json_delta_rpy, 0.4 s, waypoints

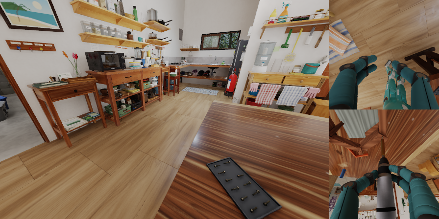R 305 -827 352, -3 -56 -83, 100 -6 1, 20, tips 0 -20 145, 12 18 146, -12 18 146. L 419 524 292, 0 0 -100, 55 -83 0, 33, tips 0 26 146, 12 -24 147, -12 -24 146. Base. Head 0 25. Camera 200 0 315, 91 0 -42, 0 -100 0

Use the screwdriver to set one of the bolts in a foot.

{"right": {"position": {"x": 0.0, "y": 0.0, "z": -6.0}, "rotation": {"roll": 0.0, "pitch": 0.0, "yaw": 0.2}, "grip": 0.04, "thumb": {"thumb_x": 0.0, "thumb_y": 24.7, "thumb_z": -11.8}, "index": {"index_x": 0.0, "index_y": -21.7, "index_z": -9.8}, "middle": {"middle_x": 0.0, "middle_y": -20.5, "middle_z": -8.6}}, "left": {"position": {"x": -0.7, "y": 0.0, "z": 0.9}, "thumb": {"thumb_x": 0.0, "thumb_y": -0.1, "thumb_z": 0.0}, "index": {"index_x": 0.0, "index_y": -0.1, "index_z": -0.1}, "middle": {"middle_x": 0.0, "middle_y": 0.1, "middle_z": 0.0}}, "base": {"forward": -0.2, "left": 0.2, "turn_left": 0.0}, "head": {"pan": -0.1, "tilt": 0.0}}
